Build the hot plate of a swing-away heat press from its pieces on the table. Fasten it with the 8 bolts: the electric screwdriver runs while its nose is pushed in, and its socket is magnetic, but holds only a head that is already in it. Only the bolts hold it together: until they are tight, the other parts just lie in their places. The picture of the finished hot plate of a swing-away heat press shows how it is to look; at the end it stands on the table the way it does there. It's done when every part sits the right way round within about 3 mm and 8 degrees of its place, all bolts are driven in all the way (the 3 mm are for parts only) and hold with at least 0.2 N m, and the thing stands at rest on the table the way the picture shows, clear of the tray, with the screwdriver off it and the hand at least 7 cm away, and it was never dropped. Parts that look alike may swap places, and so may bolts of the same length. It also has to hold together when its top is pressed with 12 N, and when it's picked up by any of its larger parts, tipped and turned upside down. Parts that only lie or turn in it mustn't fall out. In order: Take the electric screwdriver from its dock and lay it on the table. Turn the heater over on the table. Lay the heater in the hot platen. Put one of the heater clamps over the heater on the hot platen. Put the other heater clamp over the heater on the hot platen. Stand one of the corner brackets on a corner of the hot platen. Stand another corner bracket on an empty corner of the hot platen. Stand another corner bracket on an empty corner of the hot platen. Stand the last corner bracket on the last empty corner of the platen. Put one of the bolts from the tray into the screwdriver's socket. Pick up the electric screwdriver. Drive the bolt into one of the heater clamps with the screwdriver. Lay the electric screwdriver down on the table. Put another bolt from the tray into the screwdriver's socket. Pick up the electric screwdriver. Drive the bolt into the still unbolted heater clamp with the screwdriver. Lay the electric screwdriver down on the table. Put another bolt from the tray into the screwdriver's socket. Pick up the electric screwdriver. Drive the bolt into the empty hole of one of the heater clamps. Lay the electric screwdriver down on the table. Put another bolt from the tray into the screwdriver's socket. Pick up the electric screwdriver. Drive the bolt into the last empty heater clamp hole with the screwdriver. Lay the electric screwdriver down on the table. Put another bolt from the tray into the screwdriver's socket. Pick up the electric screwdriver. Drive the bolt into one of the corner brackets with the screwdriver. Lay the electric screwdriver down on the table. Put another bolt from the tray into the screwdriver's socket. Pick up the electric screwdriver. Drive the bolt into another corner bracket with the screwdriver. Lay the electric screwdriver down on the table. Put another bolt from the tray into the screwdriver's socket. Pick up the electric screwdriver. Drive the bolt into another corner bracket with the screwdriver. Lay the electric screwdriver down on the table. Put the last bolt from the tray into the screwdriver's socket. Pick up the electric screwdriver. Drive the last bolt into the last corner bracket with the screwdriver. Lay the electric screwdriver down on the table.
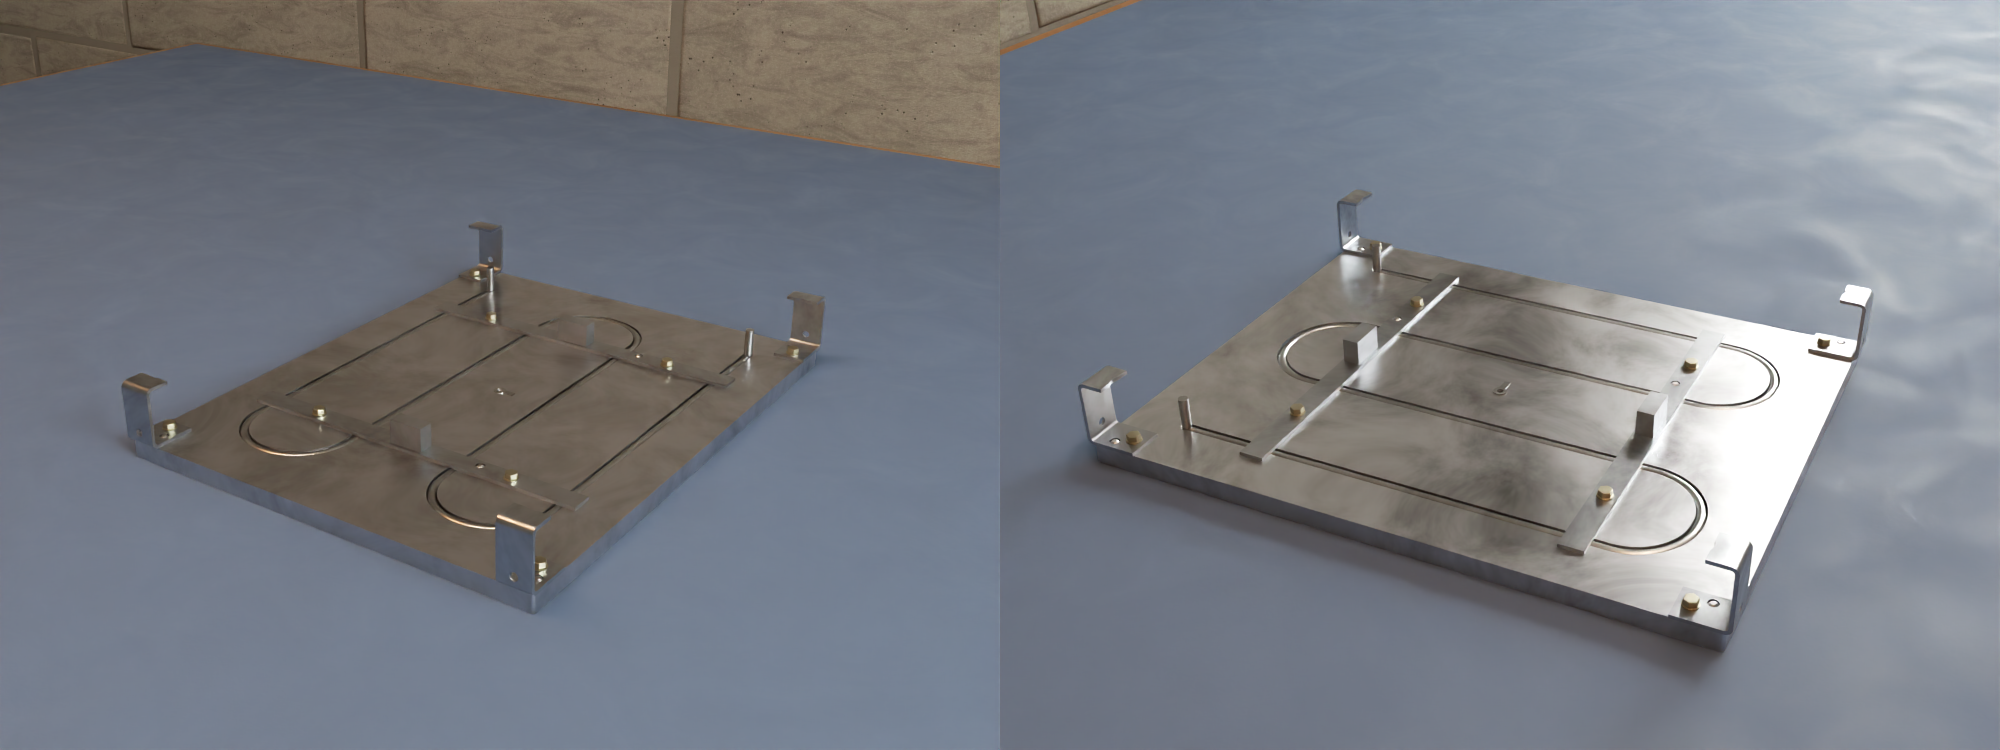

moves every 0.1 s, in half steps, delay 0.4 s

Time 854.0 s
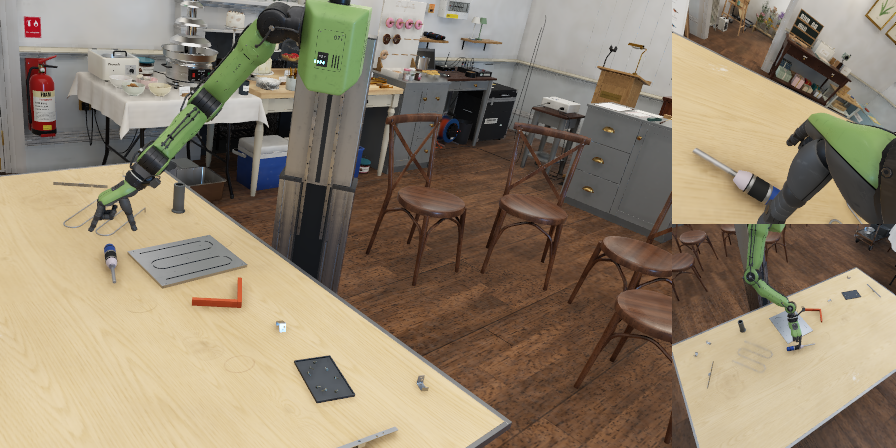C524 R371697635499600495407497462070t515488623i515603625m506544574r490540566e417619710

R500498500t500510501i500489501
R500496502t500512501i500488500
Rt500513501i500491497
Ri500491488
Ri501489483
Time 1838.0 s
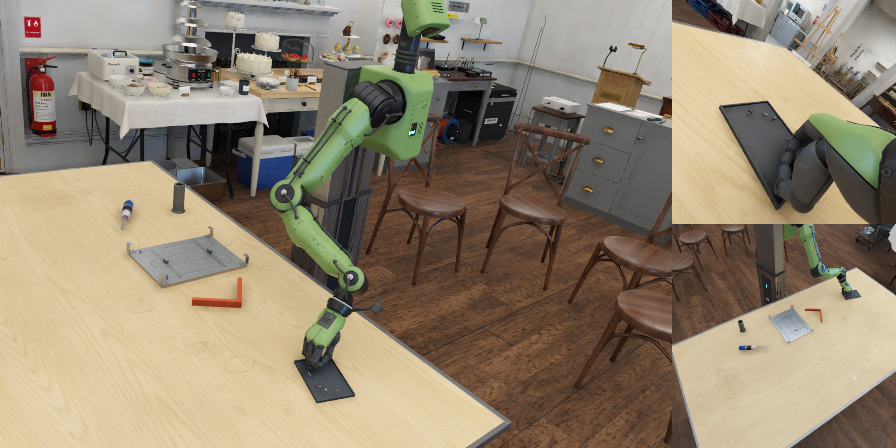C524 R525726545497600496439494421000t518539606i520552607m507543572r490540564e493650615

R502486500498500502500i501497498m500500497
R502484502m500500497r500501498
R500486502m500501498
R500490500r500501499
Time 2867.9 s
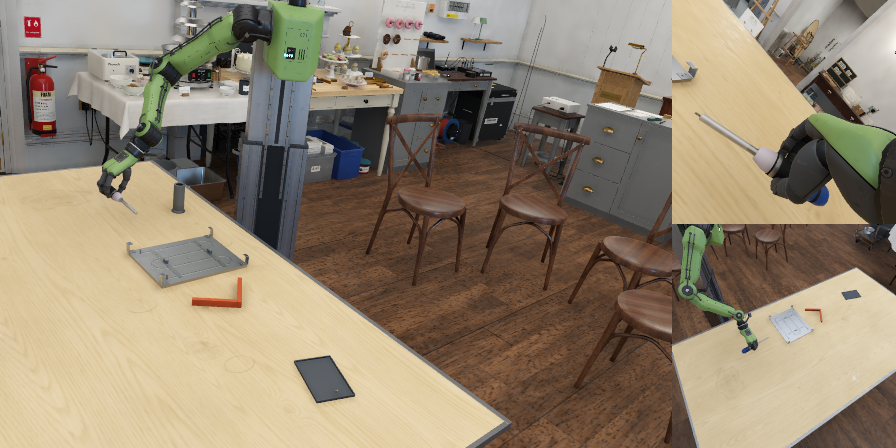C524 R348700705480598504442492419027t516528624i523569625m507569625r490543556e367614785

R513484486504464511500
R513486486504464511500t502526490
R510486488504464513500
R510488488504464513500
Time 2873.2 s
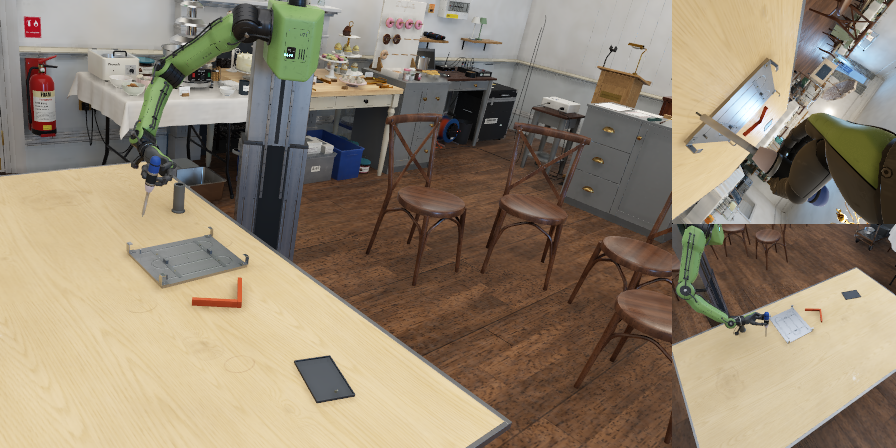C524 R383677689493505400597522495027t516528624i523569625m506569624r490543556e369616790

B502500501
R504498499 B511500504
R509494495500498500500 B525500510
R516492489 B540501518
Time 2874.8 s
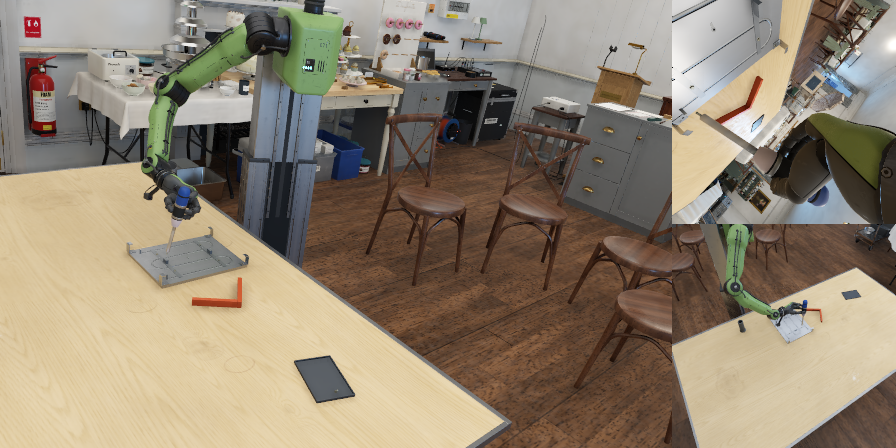C524 R418675630509504400597522509027t516528623i523569625m506569625r490543556e386617731

hold
hold
R502498500
hold
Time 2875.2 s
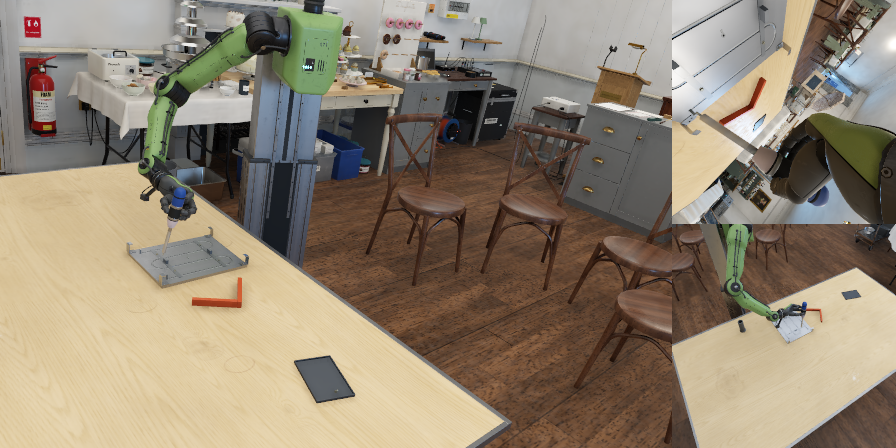C524 R414677632507504400597522508027t516528624i523569625m506569625r490543556e387617729

hold
hold
B500500500
hold
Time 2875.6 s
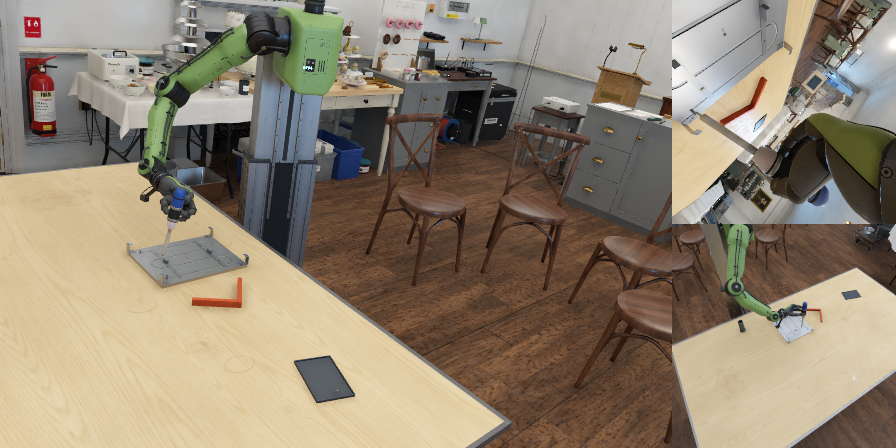C524 R414677631507504400597522508027t516528624i523569625m506569625r490543556e387617729

hold
hold
hold
hold
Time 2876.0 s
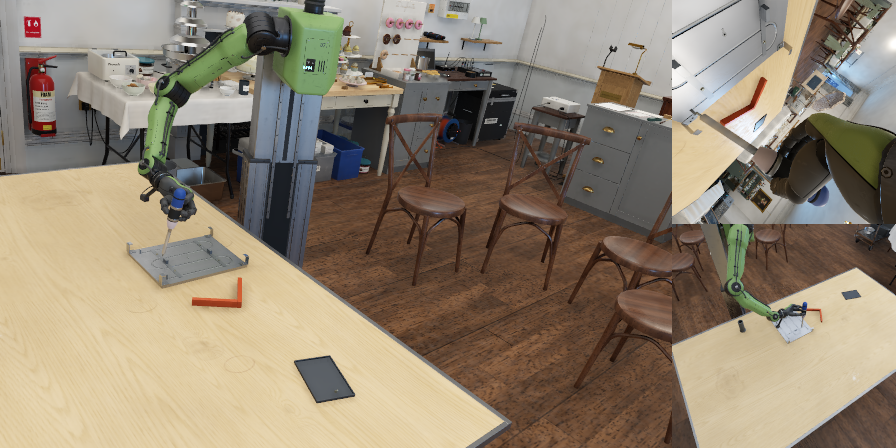C524 R414677631507504400597522508027t516528623i523569625m506569625r490543556e387617729

hold
hold
hold
hold
Rt500525491
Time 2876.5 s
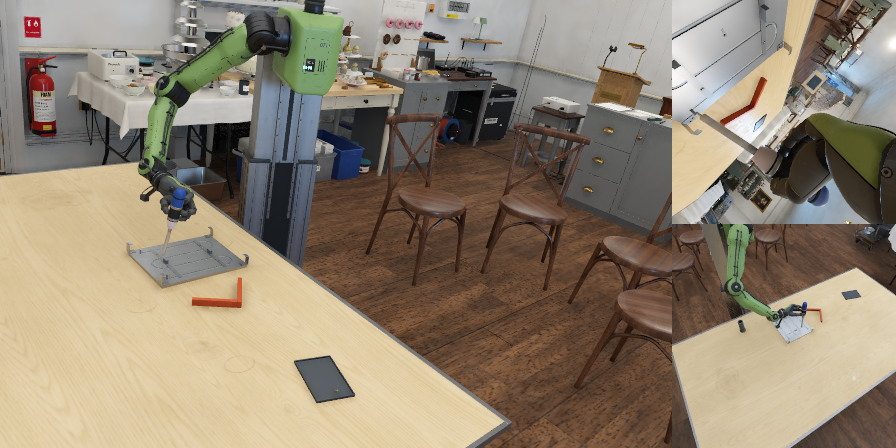C524 R414677631507504400597522508027t516528624i523569625m506569625r490543556e387617729

hold
hold
hold
hold
hold
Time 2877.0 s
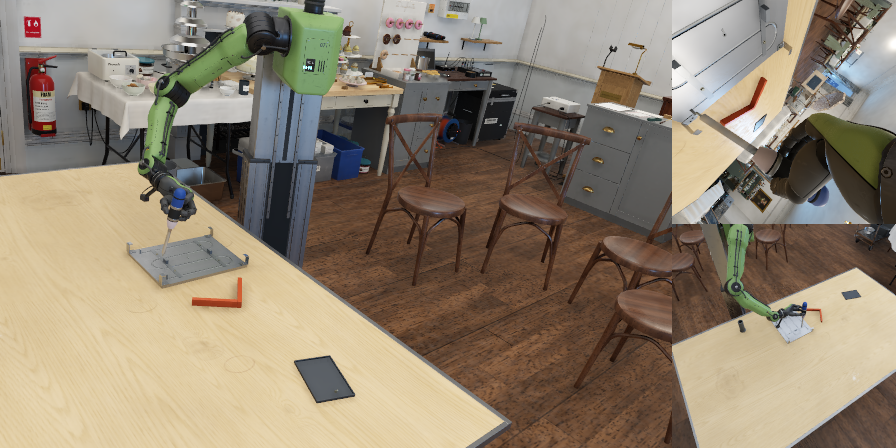C524 R414677631507504400597522508027t516528623i523569625m506569625r490543556e387617729

hold
hold
hold
hold
hold
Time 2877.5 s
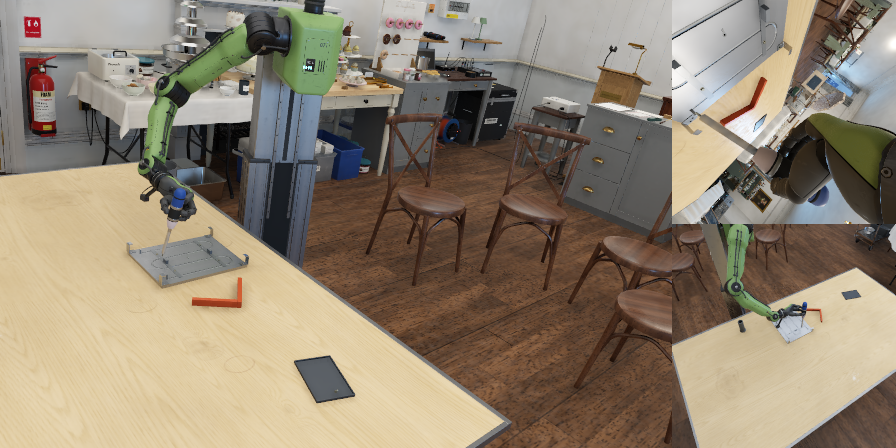C524 R414677631507504400597522508027t516528623i523569625m506569625r490543556e387617729

hold
hold
hold
hold
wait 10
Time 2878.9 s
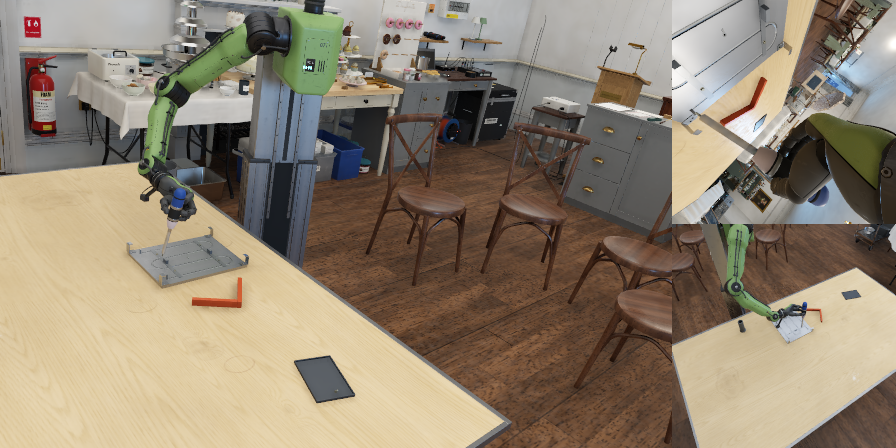C524 R414677631507504400597522508027t516528623i523569625m506569625r490543556e387617729

hold
hold
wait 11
R505502493500504502500
R509506483500508502500
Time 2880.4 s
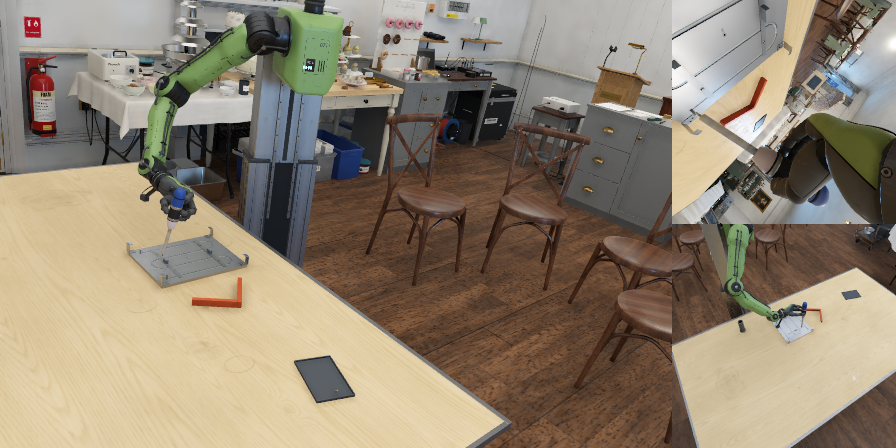C524 R414677631507504400597522508027t516528623i523569625m506569625r490543556e387617729

R517512470499516504500
R525516460499520504500
R534512453495520503500
R538506454494518501500
R533512461496516499500
R524522468498516500500
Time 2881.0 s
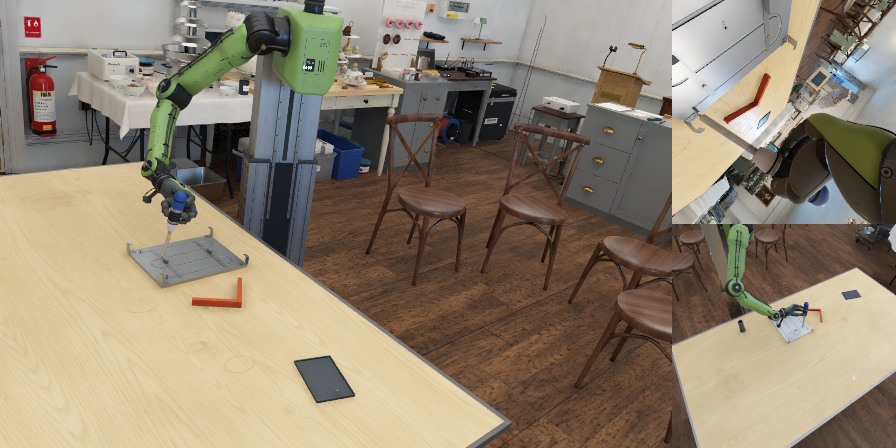C524 R416678628501504400597523502027t516528623i523569625m506569625r490543556e389620729

R515526474498514502500
R510520479498510502500
R505514485498506500500
R502510490498504500500
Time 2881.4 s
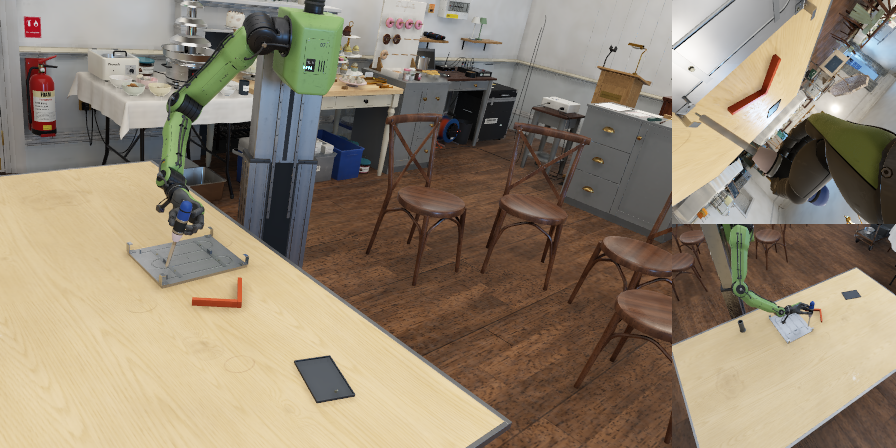C524 R422681618488501401596524489027t516528623i523569625m506569625r490543556e399629726

R499504494
R500500498
hold
Rt501525491
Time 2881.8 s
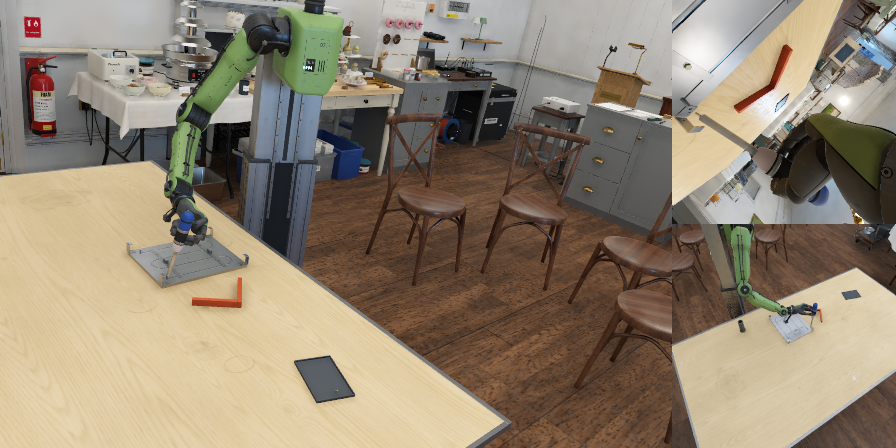C524 R424686614481499402595524481027t516528623i523569625m506569625r490543556e406634723

hold
hold
hold
hold
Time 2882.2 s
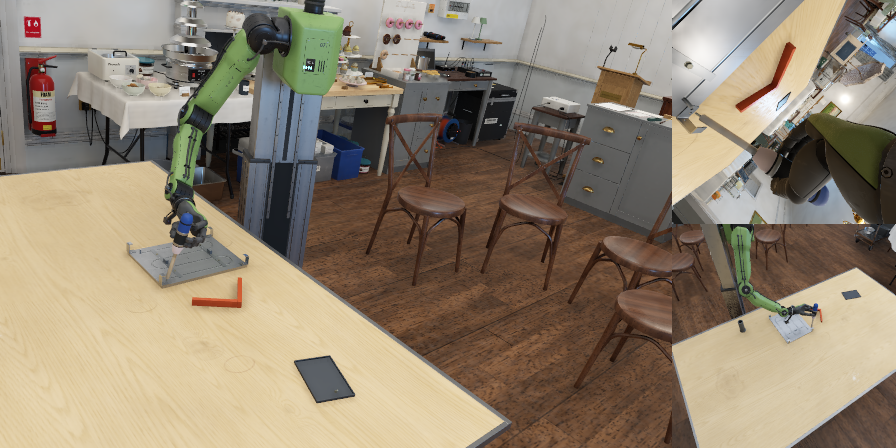C524 R424686613480499402595524480027t516528623i523569625m506569625r490543556e407635722

hold
hold
hold
hold
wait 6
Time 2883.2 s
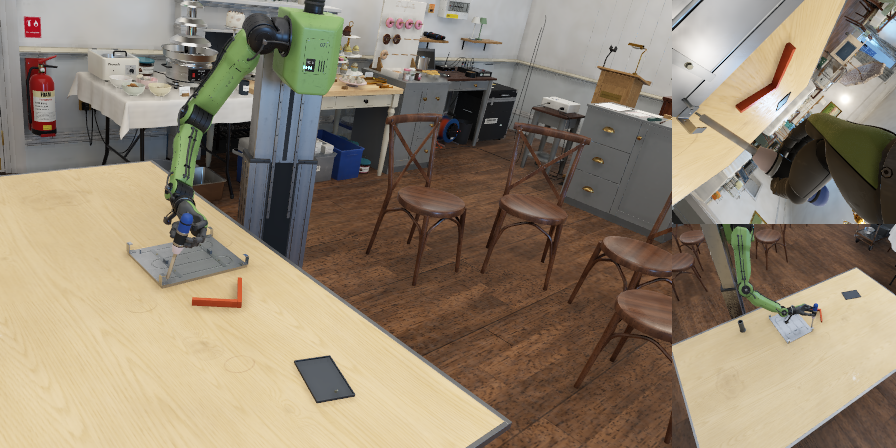C524 R424686613480499402595524480027t516528623i523569625m506569625r490543556e407635722

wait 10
Ri499487496
hold
hold
hold
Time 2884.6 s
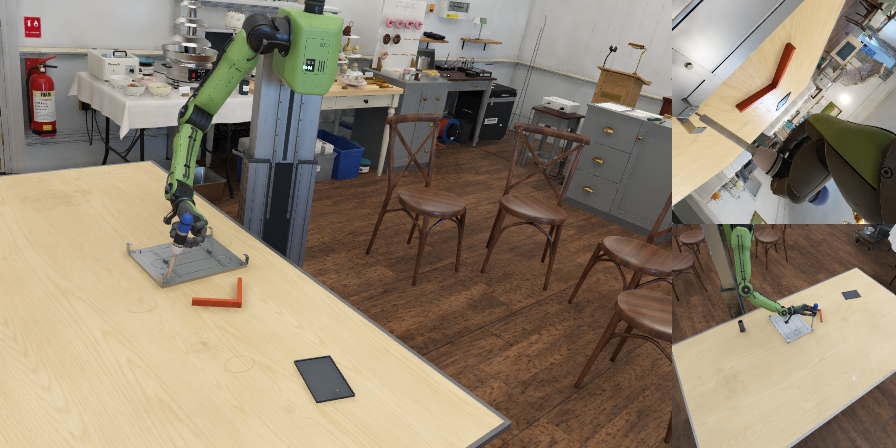C524 R424686613480499402595524480027t516528623i523569625m506569625r490543556e407635722

hold
hold
hold
hold
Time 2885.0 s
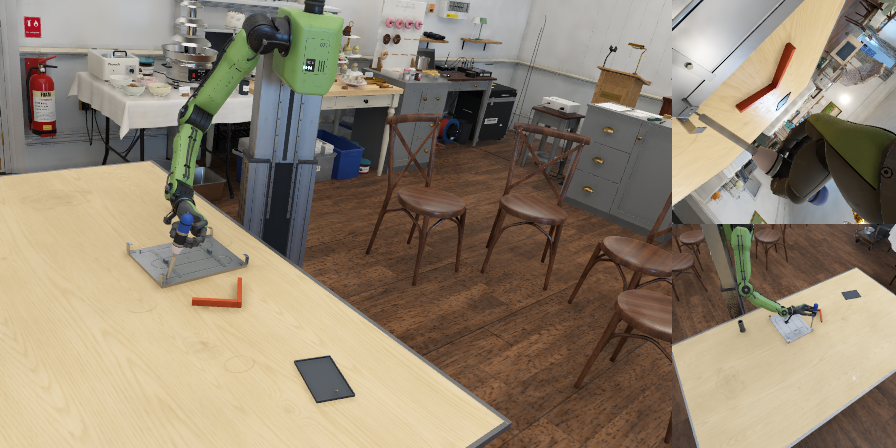C524 R424686613480499402595524480026t516528623i524569625m506569624r490543556e407635722

hold
hold
hold
hold
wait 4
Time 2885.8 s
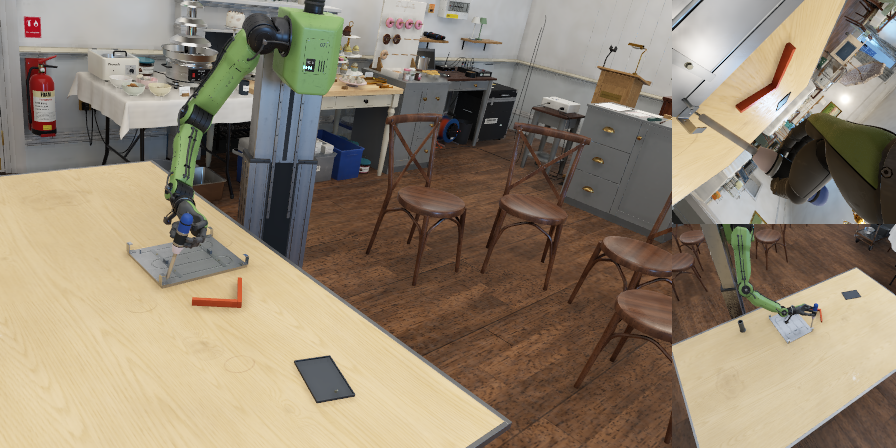C524 R424686613480499402595524480026t516528623i524569625m506569624r490543556e407635722

Rt502525491
hold
hold
hold
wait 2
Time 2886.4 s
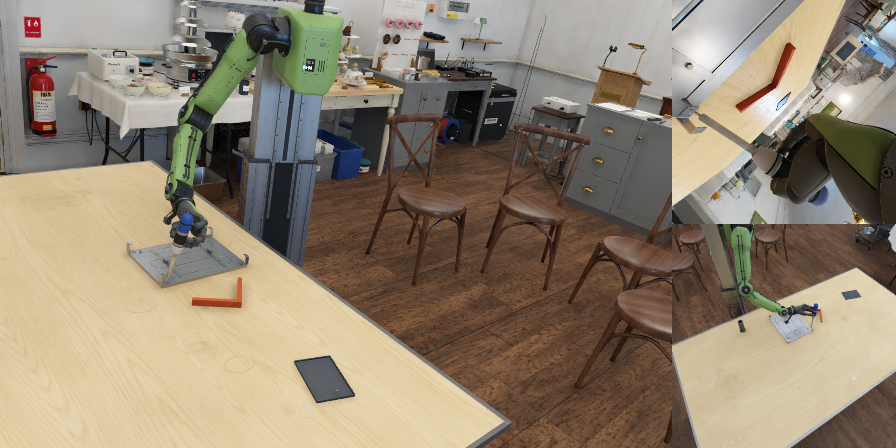C524 R424686613480499402595524480026t516528624i524569625m506569624r490543556e407635722

R500500498
R497502495503502496500
R497502493503504494500
R499502494
R501504496t500525491
R502506498
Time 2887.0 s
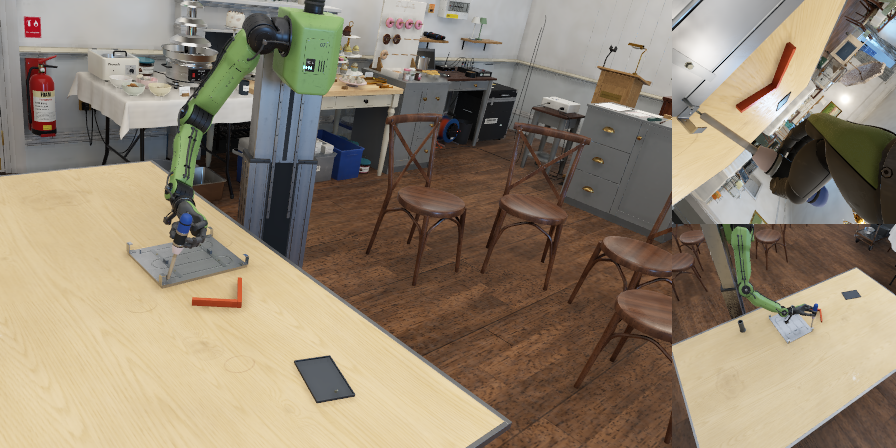C524 R423686613479499402595524480026t517528624i524569625m506569624r490543556e407635722

R502504500
hold
R500502502
hold
